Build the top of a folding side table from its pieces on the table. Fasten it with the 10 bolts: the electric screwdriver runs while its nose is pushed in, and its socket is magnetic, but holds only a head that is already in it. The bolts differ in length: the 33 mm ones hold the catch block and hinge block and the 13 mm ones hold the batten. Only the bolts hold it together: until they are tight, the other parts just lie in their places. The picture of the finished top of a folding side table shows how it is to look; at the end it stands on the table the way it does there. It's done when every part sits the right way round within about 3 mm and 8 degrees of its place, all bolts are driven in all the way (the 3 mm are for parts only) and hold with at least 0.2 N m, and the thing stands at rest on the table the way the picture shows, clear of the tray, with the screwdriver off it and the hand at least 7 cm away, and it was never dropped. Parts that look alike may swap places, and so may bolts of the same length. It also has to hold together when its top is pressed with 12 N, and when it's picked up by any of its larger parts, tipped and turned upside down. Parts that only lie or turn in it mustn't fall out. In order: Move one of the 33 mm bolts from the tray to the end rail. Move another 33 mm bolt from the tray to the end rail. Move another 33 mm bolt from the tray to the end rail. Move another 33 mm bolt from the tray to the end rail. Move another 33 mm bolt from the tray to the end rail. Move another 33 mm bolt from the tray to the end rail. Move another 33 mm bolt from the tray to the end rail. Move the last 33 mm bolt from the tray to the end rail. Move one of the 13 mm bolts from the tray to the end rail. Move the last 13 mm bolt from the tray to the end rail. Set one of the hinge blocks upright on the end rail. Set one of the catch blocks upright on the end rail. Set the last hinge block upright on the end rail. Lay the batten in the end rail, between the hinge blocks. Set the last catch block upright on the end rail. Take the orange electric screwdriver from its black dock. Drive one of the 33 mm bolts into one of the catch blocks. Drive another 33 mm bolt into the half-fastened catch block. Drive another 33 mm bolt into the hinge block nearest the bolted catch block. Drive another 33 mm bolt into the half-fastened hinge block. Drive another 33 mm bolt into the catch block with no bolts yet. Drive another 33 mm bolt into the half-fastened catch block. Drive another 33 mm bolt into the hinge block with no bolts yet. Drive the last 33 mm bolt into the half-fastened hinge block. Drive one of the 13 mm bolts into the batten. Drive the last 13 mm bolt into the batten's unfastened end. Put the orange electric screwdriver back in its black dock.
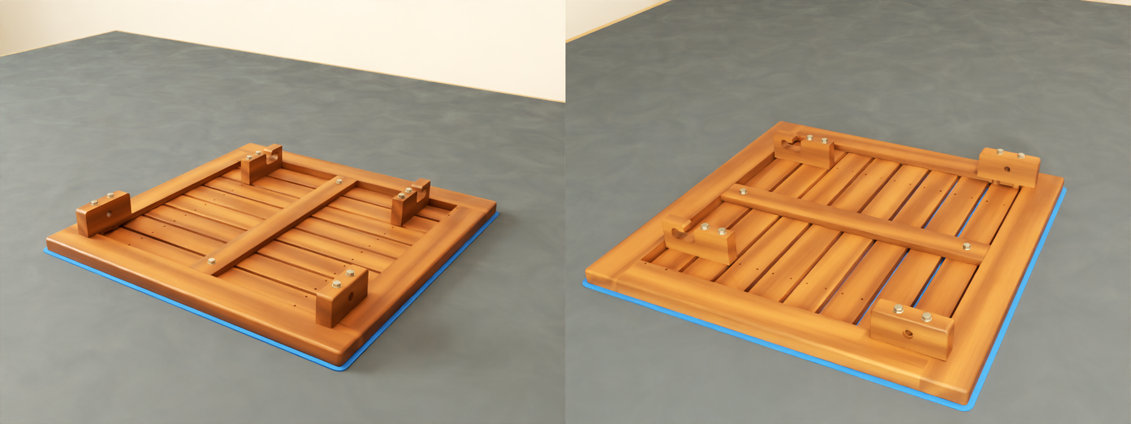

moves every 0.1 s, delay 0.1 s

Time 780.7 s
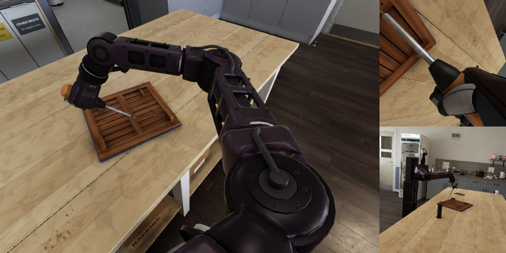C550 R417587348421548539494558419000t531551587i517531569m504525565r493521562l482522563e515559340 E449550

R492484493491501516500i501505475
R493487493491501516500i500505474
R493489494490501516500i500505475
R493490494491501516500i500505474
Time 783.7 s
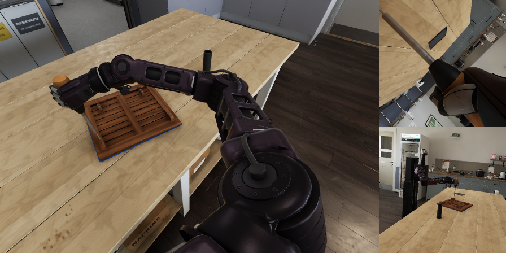C550 R411578344407513534469521407000t531551587i516531569m505525565r493521562l482522563e522574337 E449550

Ri500506475
Ri500505474
Ri501505475
hold
hold
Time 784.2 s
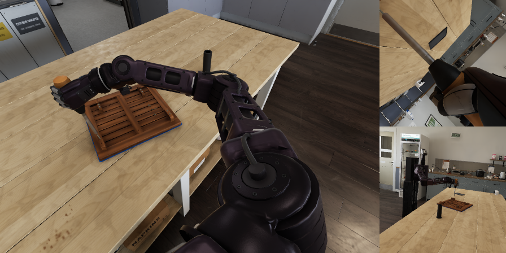C550 R411579344407513534469521407000t531551587i517531569m505525565r493521562l482522563e522574337 E449550

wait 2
Rt497510495i500505474
Ri500506475
R500500498
R500502499
R500504499i500505474
R500505498i500506475
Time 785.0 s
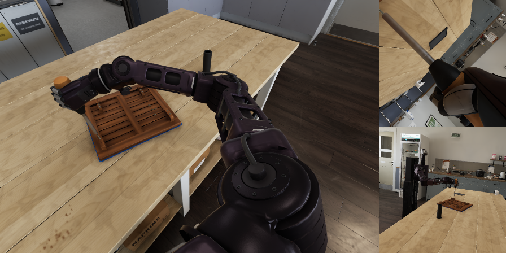C550 R411580344407513534469521407000t530550588i517531569m505525565r493521562l482522563e522575336 E449550

R500504498i500505474
R500504498i500506475
R501504498i500505474
R501504498i500506475
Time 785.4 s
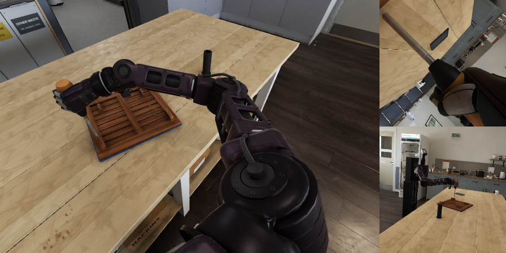C550 R411582344407513534469521407000t530550588i516531569m505525565r493521562l482522563e522576336 E449550

R501504499t498511494i500505474
R500504499i500506475m499514482
R500503498i500505474
R500503498i501505475
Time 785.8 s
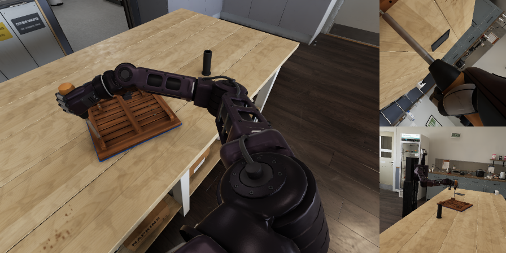C550 R411584344407513534469521407000t530550588i516531569m505525565r493521562l482522563e522577335 E449550

hold
Rt498511493
R500500498m500514482
hold
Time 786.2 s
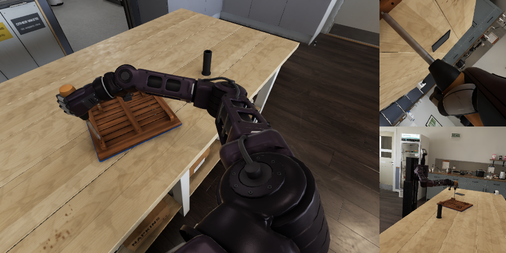C550 R411585344407513534469521407000t531550588i517531569m504525565r493521562l482522563e522578335 E449550

Ri500505474
Ri500506475
Ri500505474
Ri500506475
Ri500505474
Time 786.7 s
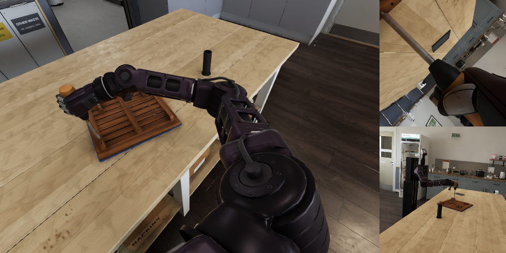C550 R411585344407513534469521407000t531550588i517531569m504525565r493521562l482522563e522578335 E449550

Ri500506475
Ri500505474
Ri500506475
Ri500505474
Ri500506475
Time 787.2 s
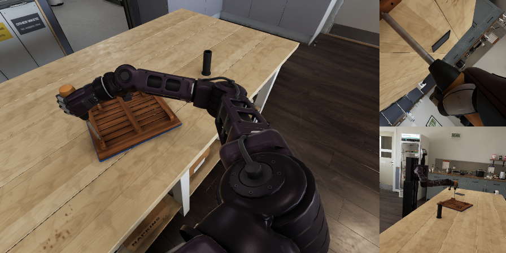C550 R411585344407513534469521407000t531550588i516531569m504525565r493521562l482522563e522578335 E449550

Ri500505474
Ri500505475
Rm500514482
R500501499
R500502499
R500503499i501505475
Ri501505474
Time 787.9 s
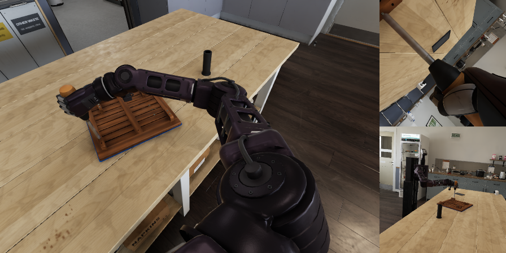C550 R411585344407513534469521407000t531550588i516531569m505525565r493521562l482522563e522578335 E449550

R500503499i501505475
Ri500505474r499514482
R500503498i500506475
R500503498i500505474
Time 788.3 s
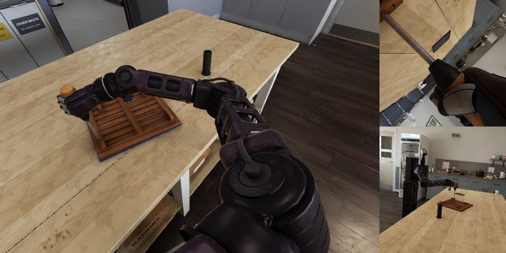C550 R411586344407513534469521407000t531550588i517531569m505525565r493521562l482522563e522578335 E449550

Ri500506475
R500503499i500505474
R500504499i500505475
hold
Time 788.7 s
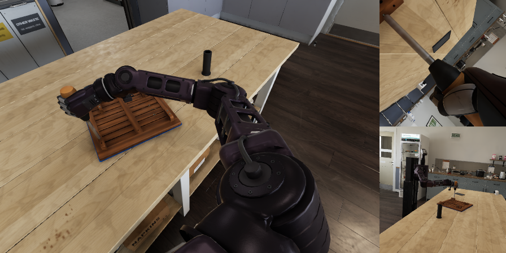C550 R411586344407513534469521407000t531550588i517531569m505525565r493521562l482522563e522578335 E449550

hold
hold
R500503499
R500504499i501505474r498513481
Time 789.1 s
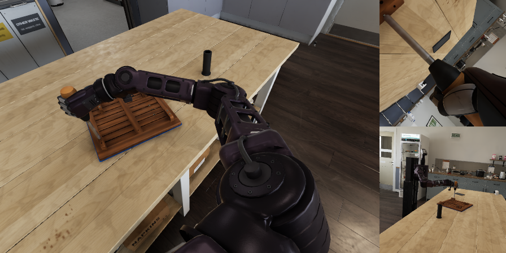C550 R411586344407513534469521407000t531550588i517531569m505525565r493521562l482522563e522578335 E449550

Ri501505475
hold
hold
Ri500505474
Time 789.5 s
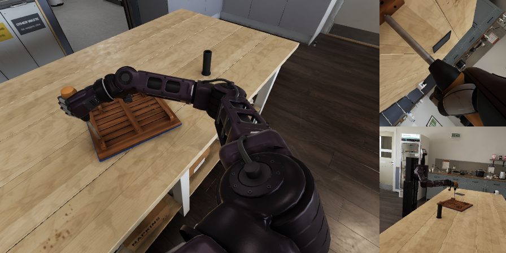C550 R411587344407513534469521407000t531550588i517531569m505525565r493521562l482522563e522579335 E449550

Ri500506475e489543479
Ri500505474
Ri500506475
Ri500506475
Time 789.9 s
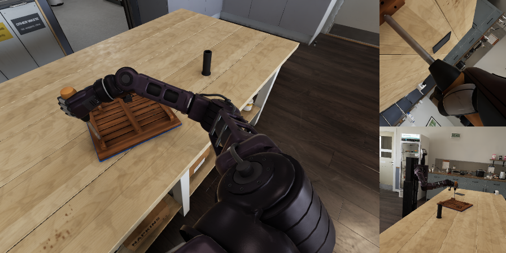C550 R411587344407513533470521407000t531551588i517530568m505525565r493521562l482522563e519588331 E449550

hold
hold
hold
hold
